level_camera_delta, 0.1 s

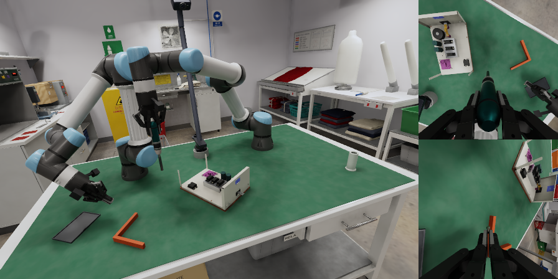R -460 498 657, 66 74 8, 75 -65 -13, 2. L -241 246 746, 2 100 -3, -73 -1 -69, 30. Camera 1360, -3 38 92, 100 8 0

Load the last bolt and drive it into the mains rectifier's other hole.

R515498508513512492498 L483502492500491500490
